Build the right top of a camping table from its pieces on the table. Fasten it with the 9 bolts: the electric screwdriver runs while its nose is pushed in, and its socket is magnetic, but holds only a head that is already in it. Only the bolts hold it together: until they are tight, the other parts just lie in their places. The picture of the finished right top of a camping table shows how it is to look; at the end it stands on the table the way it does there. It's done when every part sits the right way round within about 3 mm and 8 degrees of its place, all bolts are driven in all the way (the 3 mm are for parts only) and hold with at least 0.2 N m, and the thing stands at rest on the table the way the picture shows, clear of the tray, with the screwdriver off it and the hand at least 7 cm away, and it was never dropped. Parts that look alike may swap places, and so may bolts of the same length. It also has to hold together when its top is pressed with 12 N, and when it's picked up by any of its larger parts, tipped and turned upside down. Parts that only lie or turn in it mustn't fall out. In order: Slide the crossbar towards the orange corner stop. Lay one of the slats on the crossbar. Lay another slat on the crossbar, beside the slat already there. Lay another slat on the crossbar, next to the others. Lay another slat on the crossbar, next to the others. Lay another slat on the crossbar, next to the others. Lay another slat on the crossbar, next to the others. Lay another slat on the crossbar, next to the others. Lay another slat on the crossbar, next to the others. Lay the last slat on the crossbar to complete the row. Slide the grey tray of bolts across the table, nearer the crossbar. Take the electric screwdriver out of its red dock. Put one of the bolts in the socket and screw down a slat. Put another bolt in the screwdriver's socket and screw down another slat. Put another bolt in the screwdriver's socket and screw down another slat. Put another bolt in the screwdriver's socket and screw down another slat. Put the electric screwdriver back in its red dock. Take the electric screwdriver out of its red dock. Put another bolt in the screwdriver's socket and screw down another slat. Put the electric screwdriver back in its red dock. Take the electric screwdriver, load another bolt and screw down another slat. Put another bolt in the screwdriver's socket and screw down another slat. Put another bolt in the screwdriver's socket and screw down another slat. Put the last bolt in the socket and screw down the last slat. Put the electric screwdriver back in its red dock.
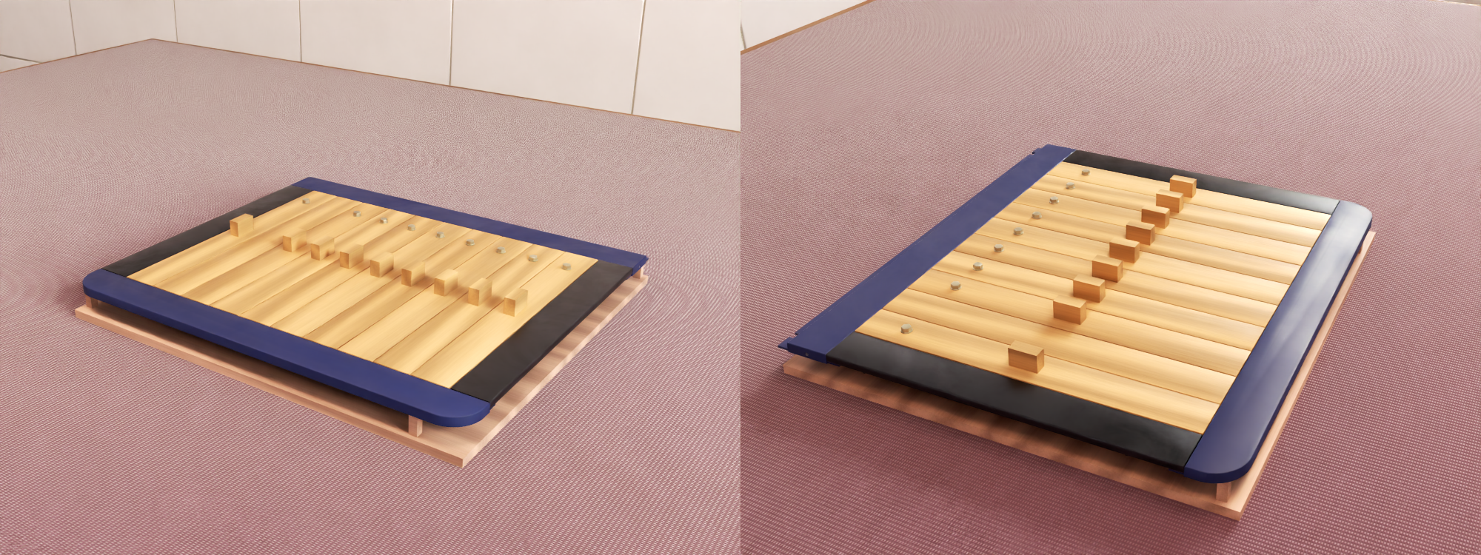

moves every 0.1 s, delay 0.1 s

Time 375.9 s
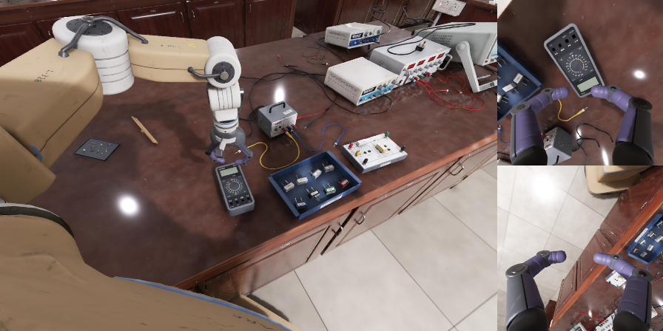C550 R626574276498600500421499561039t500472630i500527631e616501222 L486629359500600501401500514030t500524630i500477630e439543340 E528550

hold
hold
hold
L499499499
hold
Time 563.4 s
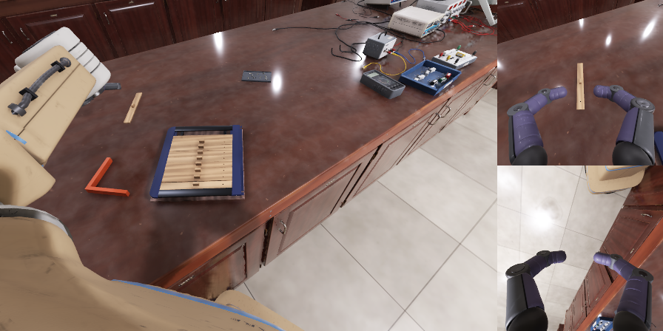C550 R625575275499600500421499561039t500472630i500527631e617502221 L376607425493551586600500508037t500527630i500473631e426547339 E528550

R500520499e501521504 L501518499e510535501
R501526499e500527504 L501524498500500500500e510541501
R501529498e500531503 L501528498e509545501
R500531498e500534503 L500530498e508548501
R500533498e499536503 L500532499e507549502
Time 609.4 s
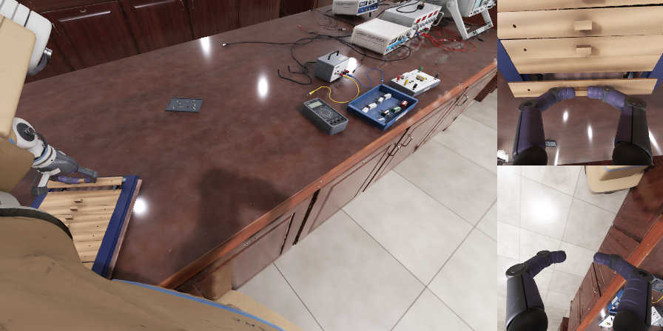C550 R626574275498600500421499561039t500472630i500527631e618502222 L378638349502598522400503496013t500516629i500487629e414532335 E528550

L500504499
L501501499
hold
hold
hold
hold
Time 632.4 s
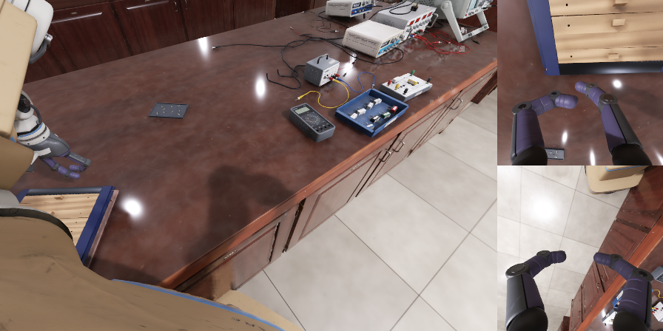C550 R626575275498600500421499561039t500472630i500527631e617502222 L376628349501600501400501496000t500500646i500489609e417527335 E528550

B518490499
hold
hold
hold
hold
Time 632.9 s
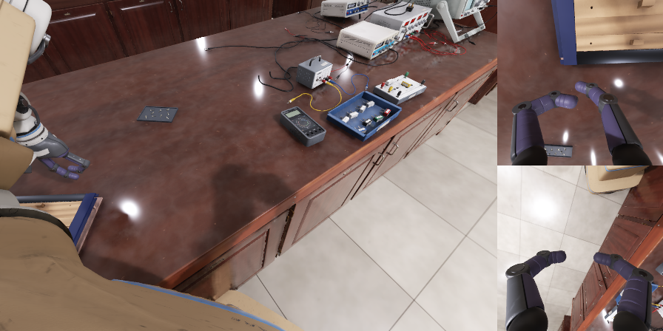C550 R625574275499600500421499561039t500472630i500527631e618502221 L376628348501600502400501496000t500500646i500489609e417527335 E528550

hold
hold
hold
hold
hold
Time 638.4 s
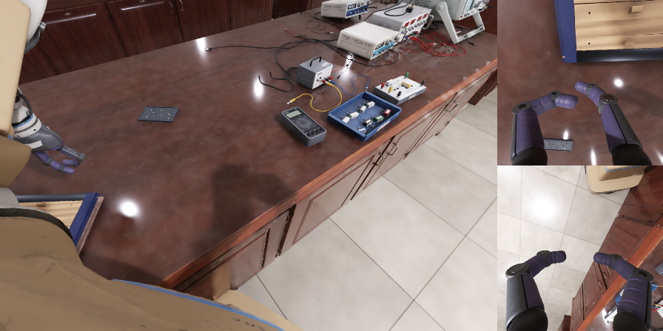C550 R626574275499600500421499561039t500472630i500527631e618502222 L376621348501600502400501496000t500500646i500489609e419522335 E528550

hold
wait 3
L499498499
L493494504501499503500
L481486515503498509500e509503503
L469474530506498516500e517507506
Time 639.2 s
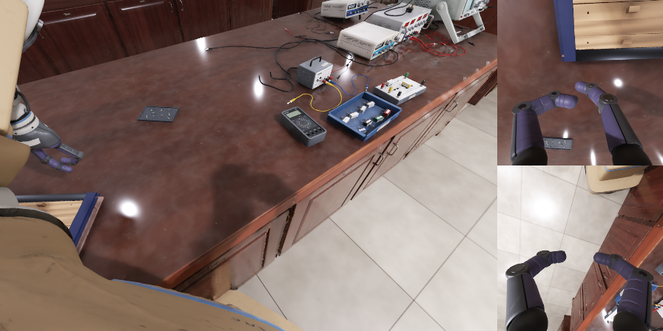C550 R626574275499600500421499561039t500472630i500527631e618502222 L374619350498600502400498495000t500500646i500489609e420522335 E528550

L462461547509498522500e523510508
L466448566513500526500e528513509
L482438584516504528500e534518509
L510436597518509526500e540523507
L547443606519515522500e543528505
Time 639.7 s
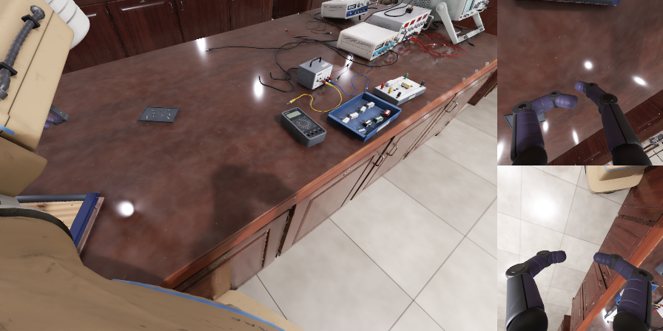C550 R626575275499600500421499561039t500472630i500527631e618502222 L360596383459588522409460492000t500500646i500489609e434529339 E528550

Re499500503 L584462605517521517500e545534503
L608489593513527513500e542540500
L610518575508532511500e532545497
L592541558503538512500e515551495
Re501502504 L562553540496542513500e496551495
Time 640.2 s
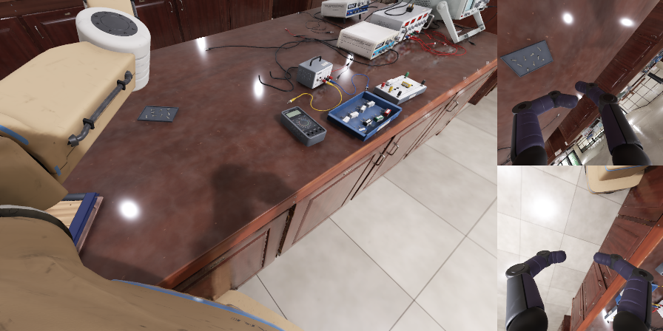C550 R625574275498600500421499561039t500472630i500527631e617501221 L405588431457568560425437518000t500500646i500489609e450549338 E528550

L536560520490544514500e483547495
L518561503486541514500e478541494
L509553491485535512500e477530493
L503546483485528510500
L500533483489520507500e485514496
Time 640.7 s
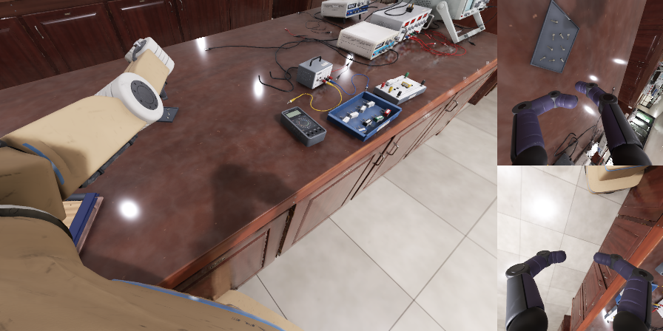C550 R625574275499600500421499561039t500472630i500527631e617502221 L420615437482574565467433567000t500500646i500489609e443565336 E528550

L499517489494511503500
hold
hold
hold
hold
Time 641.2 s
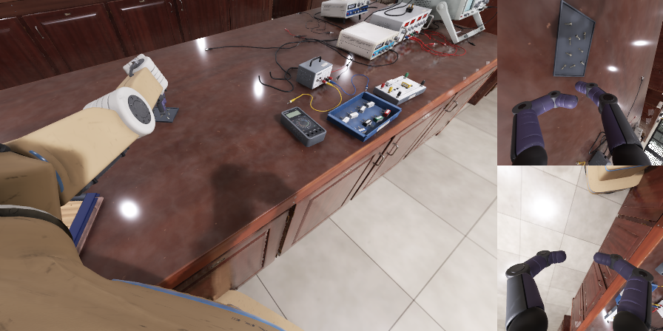C550 R625575275498600500421499561039t500472630i500527631e617502221 L420626433489580559485440579000t500500646i500489609e439569334 E528550

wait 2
L500497497
L500497496
L501497496
L501497496
L500497496
L499497496
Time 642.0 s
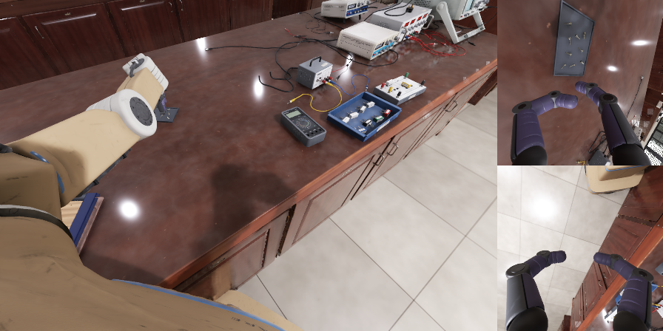C550 R625575275498600500421499561039t500472630i500527631e617502221 L420625432489580559485440578000t500500646i500489609e440570334 E528550

hold
hold
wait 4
R500501498 L500500497
R500508498e498509504 L500506497e503498505
R499516499e498517504 L500515498e504500508
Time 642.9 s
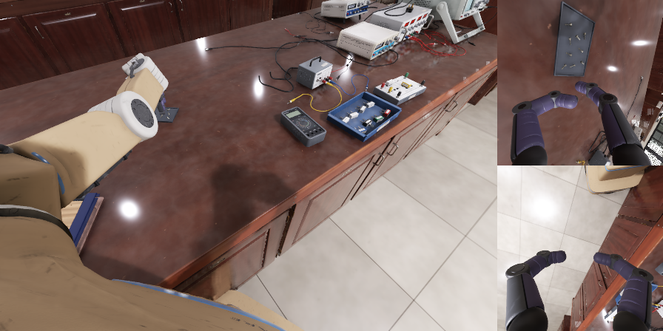C550 R626575275499600500421499561039t500472630i500527631e618502221 L420625432489580559485440578000t500500646i500489609e440571334 E528550

R499521499e499523504 L502521498e503505508
R500520499e500523504 L501519498e501507507
R500517498 L500515497
R500508498 L500506497e498497505
hold
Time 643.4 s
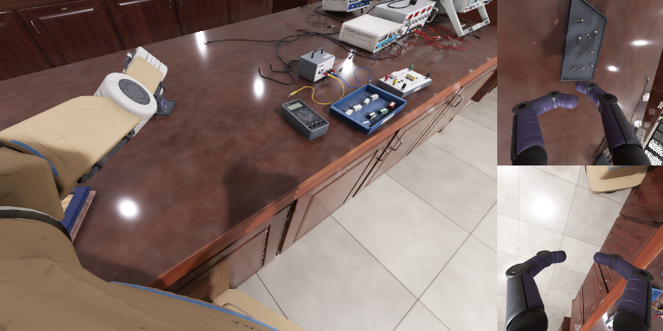C550 R625575274498600500421499561039t500472630i500527631e617502221 L419625431490580559485440578000t500500646i500489609e441564336 E528550

hold
hold
hold
hold
hold
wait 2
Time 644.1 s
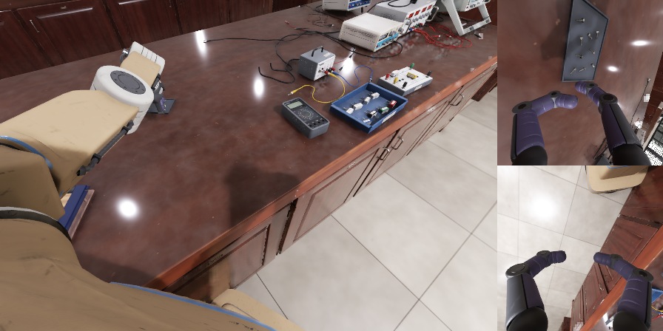C550 R625574274498600500421499561039t500472630i500527631e617501221 L419624431489580559485440578000t500500646i500489609e441561337 E528550

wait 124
L500497497500502502500
L500496498500504504500
L499495499500507507500
L498494500500510510500e497496501
L499493501499513513500
L499491502499516516500
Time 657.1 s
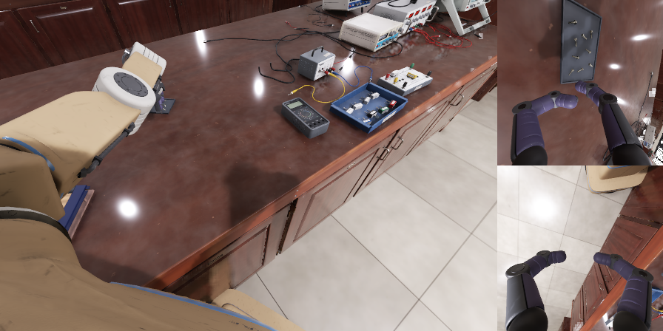C550 R625574274498600500421499561039t500472630i500527631e617502221 L419623432488579560498439580000t500500646i500489609e441562337 E528550

L498491503499518519500
L499489504498521522500
L499488505497524526500
L501488505496527529500e502498501
L502487505496529531500e503498500
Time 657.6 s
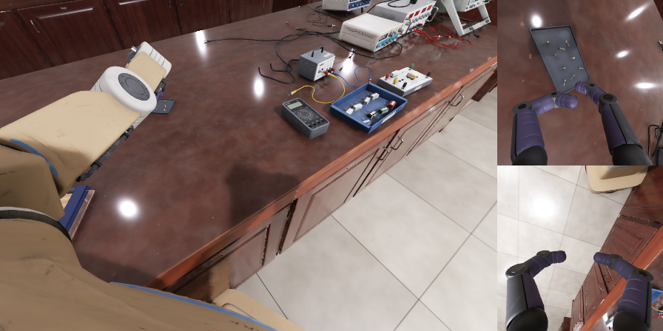C550 R625574274498600500421499561039t500472630i500527631e617502221 L418619435480575563552454572000t500500646i500489609e442561337 E528550

L503485506495531534500
L503484507494532537500
L505487507492534540500e503500500
L507486507491535542500e504499501
L509485507490536545500e505500500
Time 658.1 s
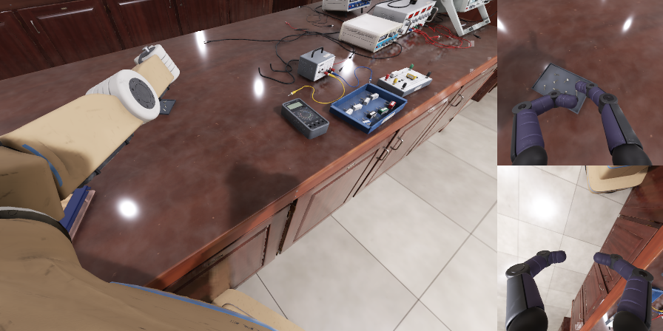C550 R625575274498600500421499561039t500472630i500527631e617502221 L419613440472567568594505533000t500500646i500489609e443562336 E528550

L511485506489537547500e505500499
L512486506488538550500
L514486506487538552500e505501499
L516490505486537554500
L518490505486537555500e505500499
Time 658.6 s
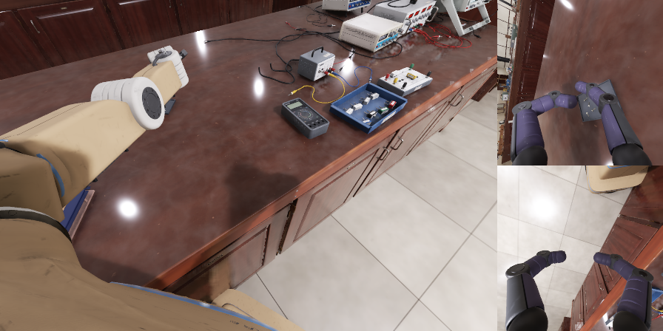C550 R625574274499600500421499561039t500472630i500527631e617502221 L425606446467555576554577467000t500500646i500489609e446563336 E528550

L519493504485537558500e506502499
L521493503485537559500e506502499
L526494505487539562500
L541498510495542553500
L553509510503539522500e491507499
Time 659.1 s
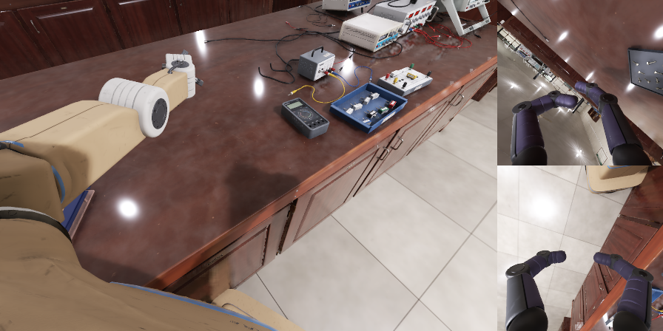C550 R625574274498600500421499561039t500472630i500527631e617502220 L437602450471542586438560450000t500500646i500489609e448565335 E528550

L555512503503531489500
L546503495498528482500e475498503
L528481493498530499500
L505471491499531521500
L488467490502530533500
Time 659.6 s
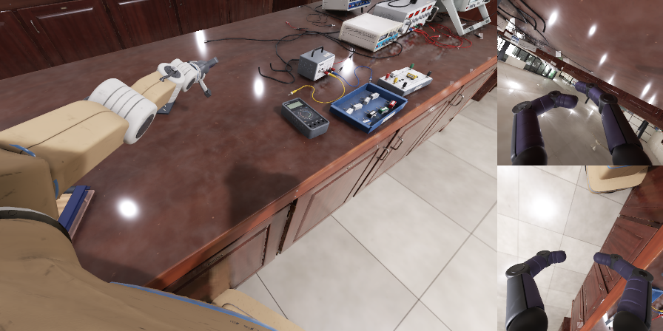C550 R625574274498600500421499561039t500472630i500527631e617502220 L461603453518538591414552496000t500500646i500489609e439565335 E528550

L475475486501527537500
L464488480498523536500e474467504
L455498475494521535500e475470501
R499499498 L451508472492517532500
L456515472491515531500
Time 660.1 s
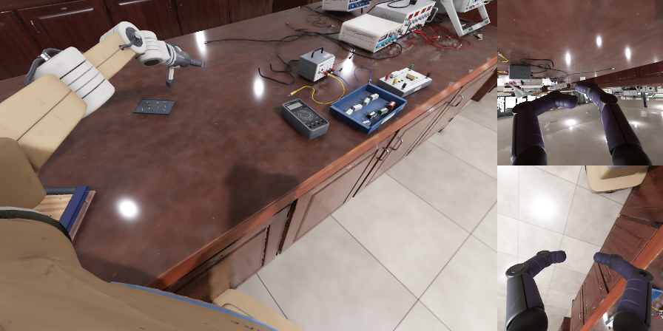C550 R625574274498600500421499561039t500472630i500527631e617502221 L446597445528559576410488542000t500500646i500489609e420550337 E528550

L466514476493514530500
L476516480494514529500e504489501
L482516484495514528500
L485512487496512526500
L485510488497511524500
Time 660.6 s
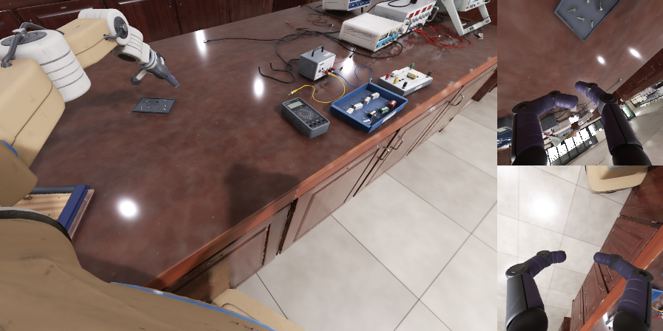C550 R625574274499600500421499561039t500472630i500527631e617501221 L431607436510576564440453565000t500500646i500489609e420546337 E528550

L485508490497511521500
L485506491497509519500
L487504492497508516500
L489502493498506513500e510496502
L491500494498505511500
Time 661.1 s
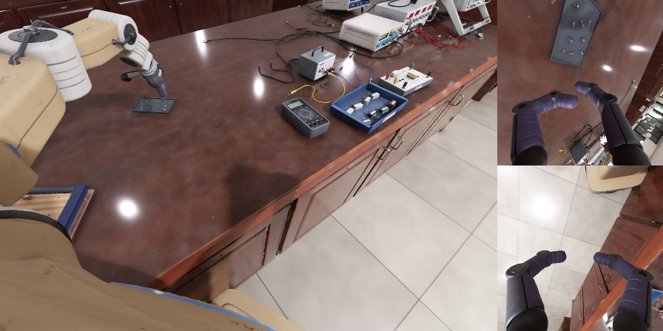C550 R625574274499600500421499561039t500472630i500527631e617501220 L423611432495580560469441575000t500500646i500489609e420545337 E528550

L493499495499504509500
L495501495499503506500
L497498497499501503500
L499498497
hold
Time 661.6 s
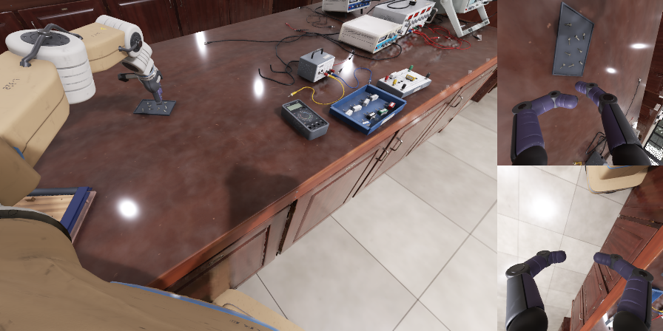C550 R625576274499600500421499561039t500472630i500527631e618503221 L419614432488580559482440578000t500500646i500489609e423546338 E528550

hold
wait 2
R500500499 L500499497
R500505499 L500504497e500508500
R500514498 L500513496e498517500
R500521498e501523504 L500520497e498525501
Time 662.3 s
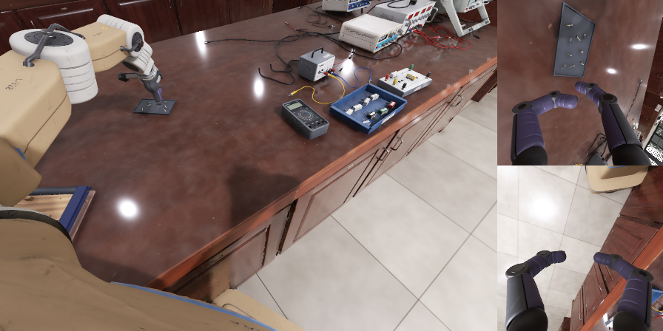C550 R625576274498600500421499561039t500472630i500527631e618501221 L419614431487580559482440578000t500500646i500489609e423545338 E528550

R500523499e501525504 L501522498e500528501
R500524498e500526504 L500523497e498528501
R500519498e500521503 L500518497e498523501
R500510498 L500509497
hold
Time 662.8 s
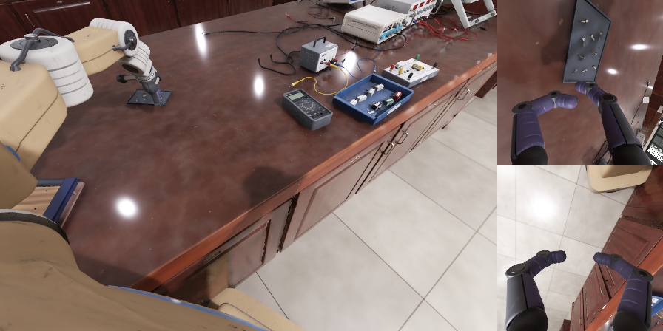C550 R624576273498600500421499561039t500472630i500527631e618503219 L419615430487580558482440578000t500500646i500489609e419548337 E528550

hold
hold
hold
L500498498
hold
hold
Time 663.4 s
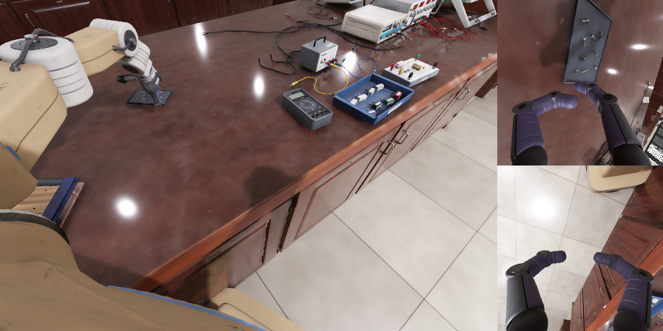C550 R624577273499600500421499561039t500472630i500527631e618503219 L419615430487580559482440578000t500500646i500489609e420548337 E528550

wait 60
L501500498
L500504499501500500500
L500509500
L500514502
L500516501
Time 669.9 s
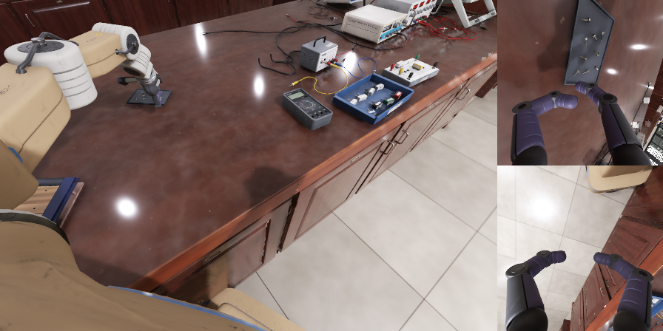C550 R624577273499600500421499561039t500472630i500527631e618503219 L419618431487580559482440578000t500500646i500489609e422550337 E528550

L500514499
L500508498501500501500e516511500
L500503497
L501500496
hold
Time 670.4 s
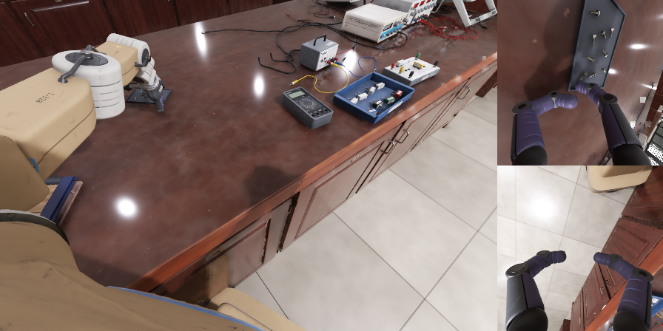C550 R624575273499600500421499561039t500472630i500527631e618502219 L419623432487579560483439577000t500500646i500489609e432554338 E528550

L500498496
R499499499
R499499499 L500498496
hold
hold
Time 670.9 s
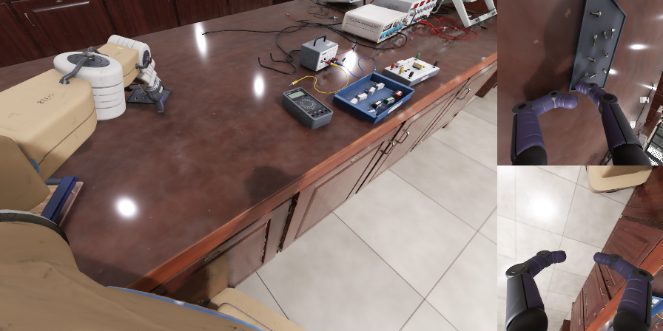C550 R624576273498600500421499561039t500472630i500527631e618503219 L418623432487579560483439577000t500500646i500489609e433554338 E528550

Lt500499500
hold
hold
hold
hold
Lt500499499
hold
hold
hold
hold
hold
hold
Lt500498500
hold
hold
hold
hold
Lt500499499
hold
hold
hold
hold
hold
hold
hold
hold
Lt500498499
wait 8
L500497496
hold
hold
L501498495
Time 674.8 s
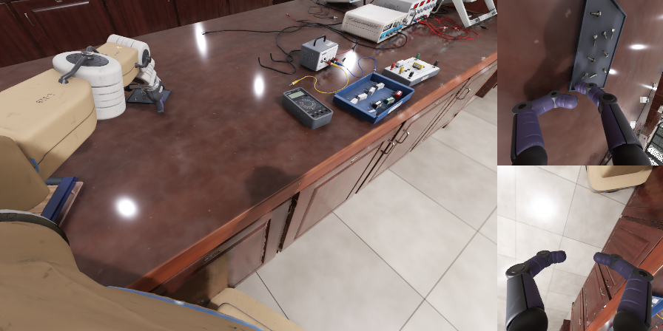C550 R624576273498600500421499561039t500472630i500527631e618503219 L418623432487579559483439577000t500499646i500489609e432554338 E528550

L501497494t500501500e482496499
L502497493
L502497492
L504499492
L505497490
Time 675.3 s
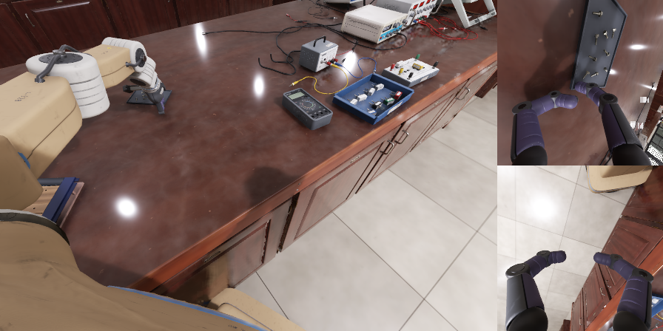C550 R624577273498600500421499561039t500472630i500527631e619503219 L419624431487579560483439577000t500500646i500489609e423553337 E528550

L506496488
L508497488t500497499
L510498487
L509498485t500495499
L508500485t500498499
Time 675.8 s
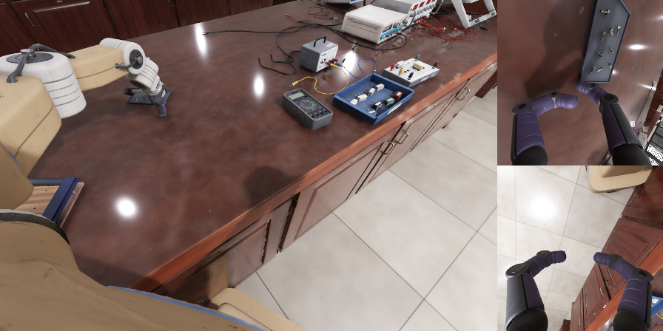C550 R624577273498600500421499561039t500472630i500527631e618503219 L422623425487579560483439577000t500500646i500489609e412552334 E528550

L508499484
L509497483t500501500
L509497484
L510498484
L509498484
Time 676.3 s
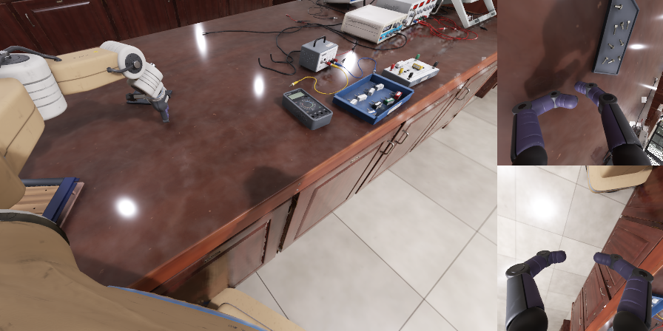C550 R624577273498600500421499561039t500472630i500527631e619503219 L426623418487579560483439577000t500499646i500489609e407552332 E528550

L509498483
L509498483
L509498483
L509498484
L509498484
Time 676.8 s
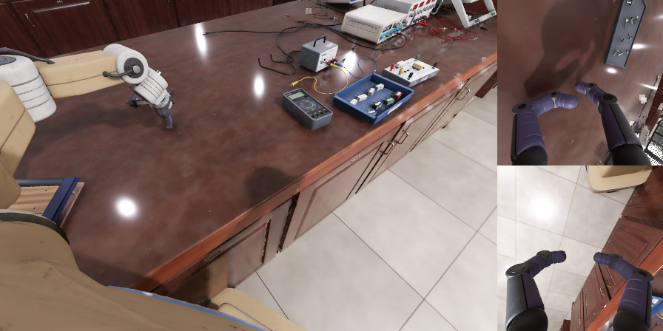C550 R624577273498600500421499561039t500472630i500527631e619503219 L431623410487579560483439577000t500499646i500489609e404552331 E528550

L509498484
L509498484
L510498483
L509498483
L509498483
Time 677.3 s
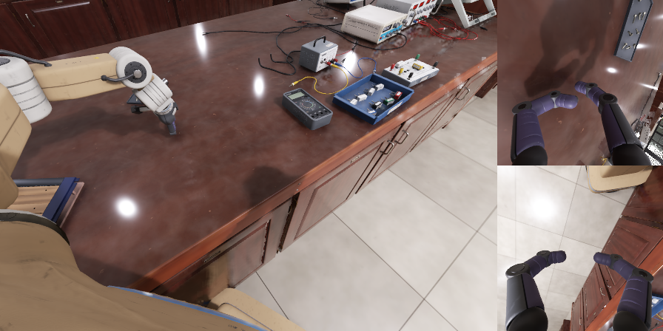C550 R624577273498600500421499561039t500472630i500527631e618503219 L436623402487579560483439577000t500499646i500489609e402552330 E528550

L509498484
L510498484
L509498485
L508498485
L508498485
